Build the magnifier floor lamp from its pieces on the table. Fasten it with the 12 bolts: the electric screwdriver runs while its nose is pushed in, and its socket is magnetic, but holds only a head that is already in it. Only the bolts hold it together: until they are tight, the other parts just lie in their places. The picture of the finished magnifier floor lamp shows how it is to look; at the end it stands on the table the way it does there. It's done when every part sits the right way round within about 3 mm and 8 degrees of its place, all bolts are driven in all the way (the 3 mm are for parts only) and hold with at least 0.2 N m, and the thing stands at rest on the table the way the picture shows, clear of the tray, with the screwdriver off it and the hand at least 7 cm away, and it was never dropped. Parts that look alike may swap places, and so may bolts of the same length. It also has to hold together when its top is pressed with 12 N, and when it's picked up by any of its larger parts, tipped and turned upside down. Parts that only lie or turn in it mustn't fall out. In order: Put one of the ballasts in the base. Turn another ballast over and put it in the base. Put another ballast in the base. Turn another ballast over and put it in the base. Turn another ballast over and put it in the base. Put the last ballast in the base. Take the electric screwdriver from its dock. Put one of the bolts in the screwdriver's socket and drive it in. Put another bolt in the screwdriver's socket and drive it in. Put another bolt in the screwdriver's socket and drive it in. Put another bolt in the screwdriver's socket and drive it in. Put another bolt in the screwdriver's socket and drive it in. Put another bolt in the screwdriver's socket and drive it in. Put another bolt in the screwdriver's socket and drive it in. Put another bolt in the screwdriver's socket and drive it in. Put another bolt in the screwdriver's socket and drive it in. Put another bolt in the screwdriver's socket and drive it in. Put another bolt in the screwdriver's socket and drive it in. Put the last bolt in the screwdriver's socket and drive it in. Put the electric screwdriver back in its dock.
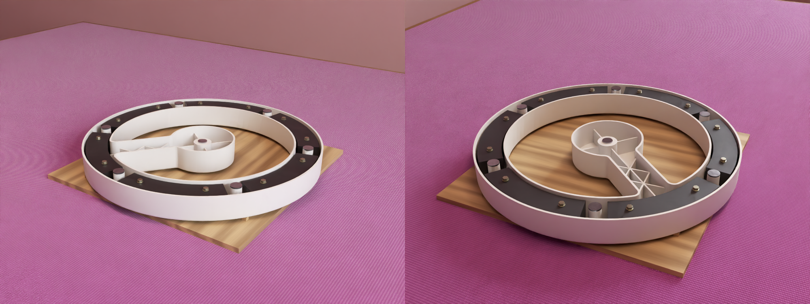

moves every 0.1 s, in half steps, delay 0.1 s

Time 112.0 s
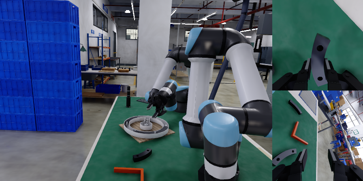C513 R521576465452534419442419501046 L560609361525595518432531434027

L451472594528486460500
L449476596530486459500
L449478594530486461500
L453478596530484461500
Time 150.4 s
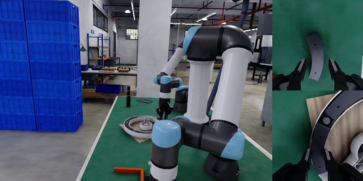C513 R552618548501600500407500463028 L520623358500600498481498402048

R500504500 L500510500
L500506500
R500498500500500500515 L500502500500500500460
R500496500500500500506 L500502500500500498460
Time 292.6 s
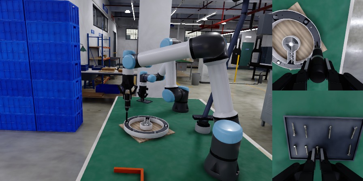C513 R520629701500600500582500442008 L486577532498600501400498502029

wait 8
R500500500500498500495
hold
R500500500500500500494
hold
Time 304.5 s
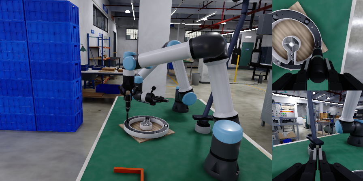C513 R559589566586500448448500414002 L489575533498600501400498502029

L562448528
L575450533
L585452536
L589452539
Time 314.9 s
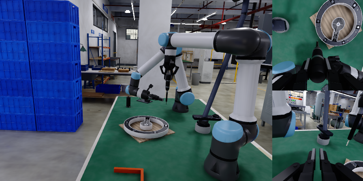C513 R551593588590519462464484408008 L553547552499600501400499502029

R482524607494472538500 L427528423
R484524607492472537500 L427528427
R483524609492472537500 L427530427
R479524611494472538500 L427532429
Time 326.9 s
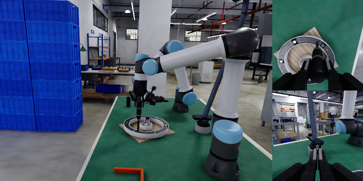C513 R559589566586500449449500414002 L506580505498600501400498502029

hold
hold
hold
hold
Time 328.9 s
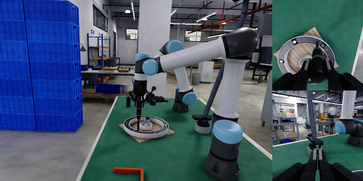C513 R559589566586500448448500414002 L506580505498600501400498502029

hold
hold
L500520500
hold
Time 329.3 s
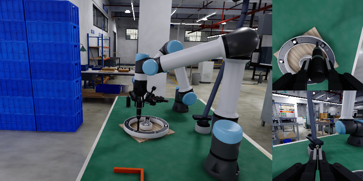C513 R559589566586500448448500414002 L506580505498600501400498502029

hold
hold
L502522498
hold
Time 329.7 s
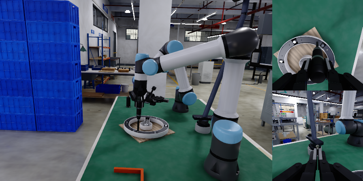C513 R559589566586500448448500414002 L506580505498600501400498502029

hold
hold
L500524500
hold
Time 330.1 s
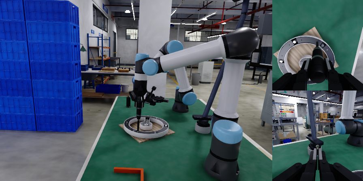C513 R559589566586500448448500414002 L506580505498600501400498502029

hold
L502524498
hold
hold
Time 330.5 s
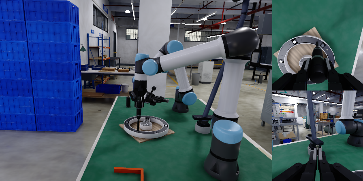C513 R559589566586500448448500414002 L506580505498600501400498502029

hold
hold
hold
hold
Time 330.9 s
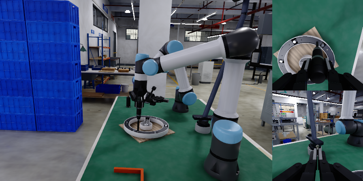C513 R559589566586500448448500414002 L506581505498600501400498502029

hold
hold
hold
hold
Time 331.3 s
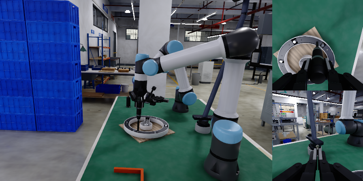C513 R559589566586500448448500414002 L506581505498600501400498502029

L500518498
L502512498
L502502498
L502490500
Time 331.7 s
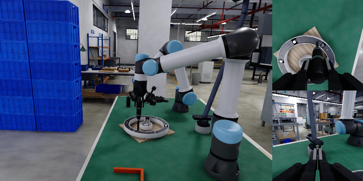C513 R559589566586500448448500414002 L506581505498600501400498502029

L500480500
L498476500
L500470500
L500470500
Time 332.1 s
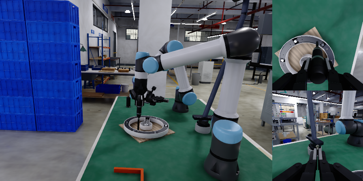C513 R559589566586500448448500414002 L506576505498600501400498502029

L500478500
L498488500
hold
L500498500
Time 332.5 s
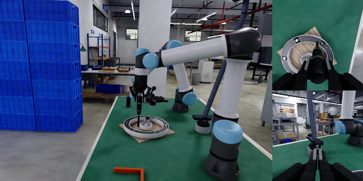C513 R559589566586500448448500414002 L506573505498600501400498502029

hold
hold
hold
hold
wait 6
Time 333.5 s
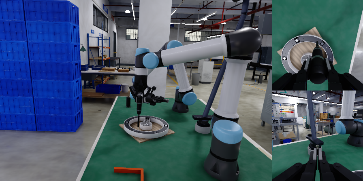C513 R559589566586500448448500414002 L506573505498600501400498502029

hold
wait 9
L500500500
L500504500
L500506500
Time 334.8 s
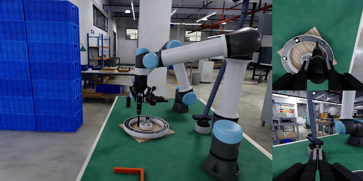C513 R559589566586500448448500414002 L506573505498600501400498502029

L500508500
L498508502
L498510502
L500508500
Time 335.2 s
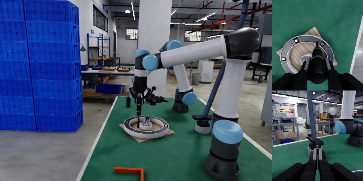C513 R559589566586500448448500414002 L506575505498600501400498502029

L500506500
L500504500
L500504500
hold
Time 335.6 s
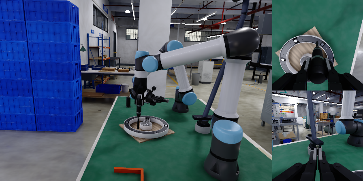C513 R559589566586500448448500414002 L506577505498600501400498502029

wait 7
L500500500
L500502500
L500504500
L500506498
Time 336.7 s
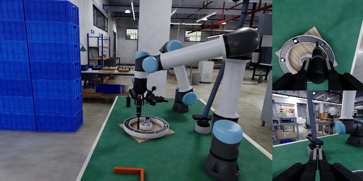C513 R559589566586500448448500414002 L506578505498600501400498502029

L500508498
L500508500
L500506500
L504504500
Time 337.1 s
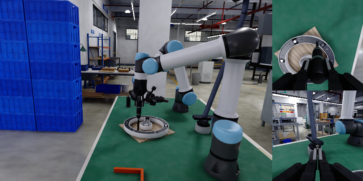C513 R559589566586500448448500414002 L506580505498600501400498502029

L506502499
L506502499
L506502499
L502502500
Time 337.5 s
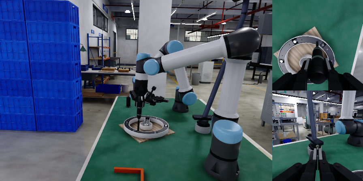C513 R559589566586500448448500414002 L507580505496600501400496502029

L500504500
L496504500
L496508500
L498510500
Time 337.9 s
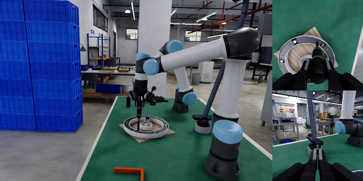C513 R559589566586500448448500414002 L506580505497600501400497502029

L498510500
hold
hold
hold
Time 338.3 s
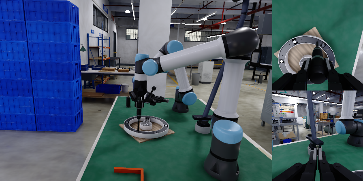C513 R559589566586500448448500414002 L506581505498600501400498502029

L500508500
hold
hold
L500508498
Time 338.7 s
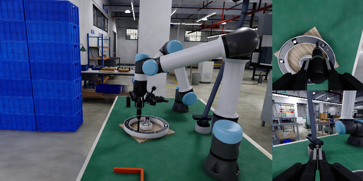C513 R559589566586500448448500414002 L506581505498600501400498502029

hold
hold
L500508500
hold
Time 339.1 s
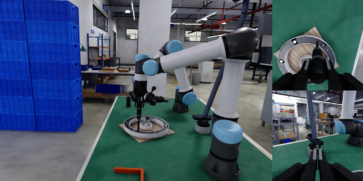C513 R559589566586500448448500414002 L506581505498600501400498502029

hold
hold
hold
hold
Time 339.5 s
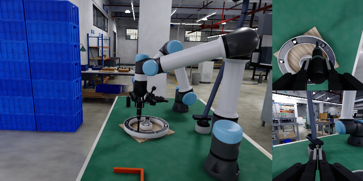C513 R559589566586500448448500414002 L506581505498600501400498502029

hold
hold
hold
hold
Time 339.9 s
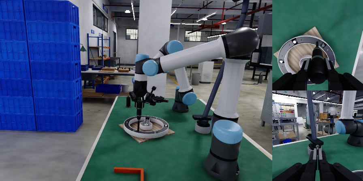C513 R559589566586500448448500414002 L506581505498600501400498502029

hold
hold
L500508500
hold
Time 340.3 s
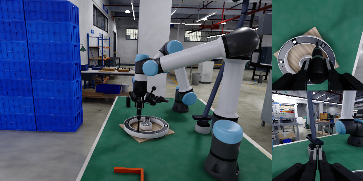C513 R559589566586500448448500414002 L506581505498600501400498502029

hold
hold
L500508498
hold
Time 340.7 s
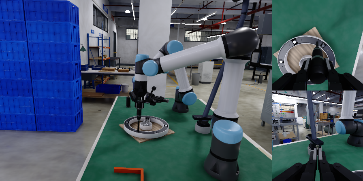C513 R559589566586500448448500414002 L506582505498600501400498502029

hold
L498508500
hold
L500508500
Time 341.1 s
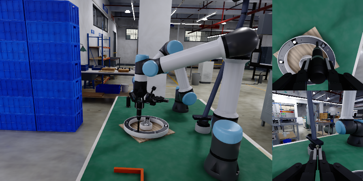C513 R559589566586500448448500414002 L506582505498600501400498502029

hold
hold
L500508498
hold
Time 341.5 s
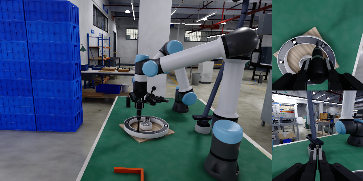C513 R559589566586500448448500414002 L506582505498600501400498502029

L500508500
L500508500
hold
L500510498
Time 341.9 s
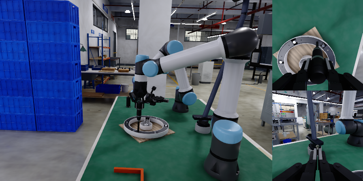C513 R559589566586500448448500414002 L506582505498600501400498502029

hold
hold
hold
hold
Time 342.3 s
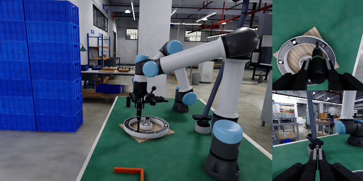C513 R559589566586500448448500414002 L506582505498600501400498502029

hold
L500508500
hold
hold
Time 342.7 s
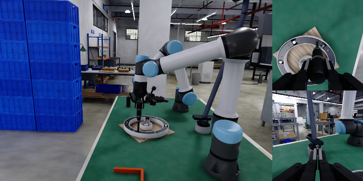C513 R559589566586500448448500414002 L506582505498600501400498502029

hold
hold
hold
hold
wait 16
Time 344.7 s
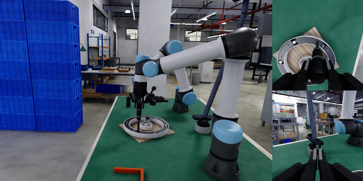C513 R559589566586500448448500414002 L506582505498600501400498502029

hold
hold
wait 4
L498504500
R500500500500500500507 L498496500
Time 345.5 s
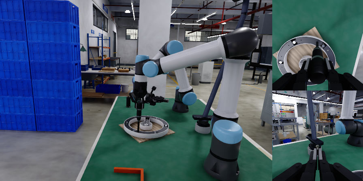C513 R559589566586500448448500414002 L506582505498600501400498502029

L498486500
L504472504
L515452515
L529442533
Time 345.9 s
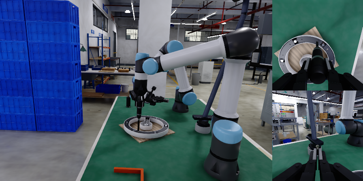C513 R559589566586500448448500414002 L507576506498600501400498502029

L543444550
L556448562
L564450564
L568450567502500498500
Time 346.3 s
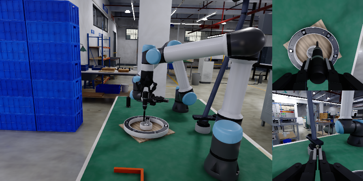C513 R559589566586500448448500414002 L517567517497600500400497502029

L568452569
L566454571
L563454572
L565454573
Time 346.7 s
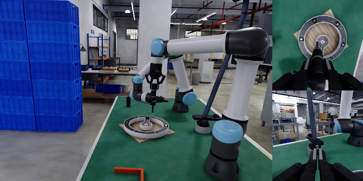C513 R559589566586500448448500414002 L533555533498600501400498502029

L567454573
L567452573
L567450575
L563456574
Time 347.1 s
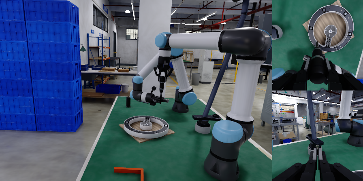C513 R559589566586500449449500414002 L548545549498600501400498502029

L559462572
L550474563
L537490550
L525506533
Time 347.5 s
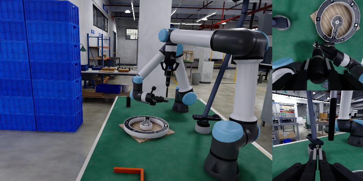C513 R559589566586500448448500414002 L559539562498600501400498502029

L511514515
L504512504
L500506502
hold
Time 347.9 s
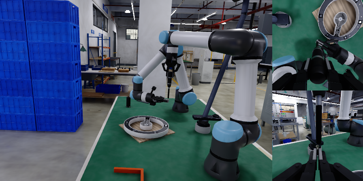C513 R559589566586500448448500414002 L561542564499600502400499502029

hold
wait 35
L502502500
L502506500
L504508500
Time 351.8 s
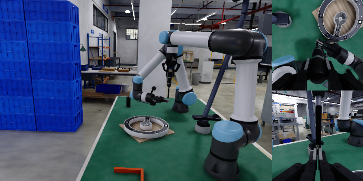C513 R559589566586500448448500414002 L561542564499600502400499502029

L502510500
L502510500
L500512500
L500510500
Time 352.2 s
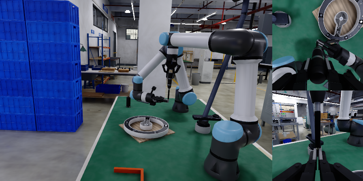C513 R559589566586500448448500414003 L561544565498600502400498502029

L500512500
hold
hold
L500504500
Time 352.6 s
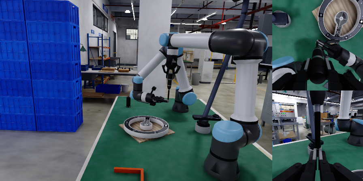C513 R559589566586500448448500414003 L561545565498600502400498502029

L500500500
L500496500
L500496500
hold
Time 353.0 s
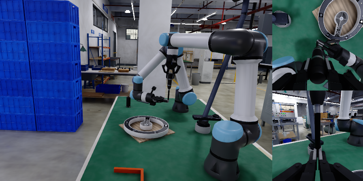C513 R559589566586500448448500414002 L561545565498600502400498502029

hold
hold
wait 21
R500500500500500500503
hold
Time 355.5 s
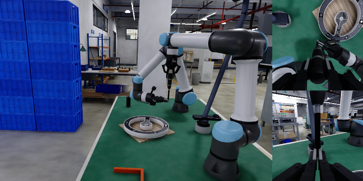C513 R559589566586500448448500414009 L561544565498600502400498502029

R498500502 L500498498
R491502507500500502500 L502498498
R482504518499496506500 L503498494
R472506536497492512500 L502500482
